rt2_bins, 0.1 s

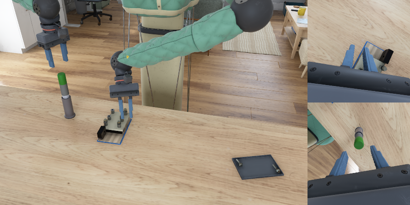R 557 -267 266, 0 0 -100, 94 -34 0, 56. L 617 24 97, 54 23 -81, 35 -94 -4, 22. Base. Camera 1413 334 721, -81 -21 -55, -25 97 0

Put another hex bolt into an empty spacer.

0 128 128 128 128 128 128 126 131 147 129 123 140 128 205 128 128 128
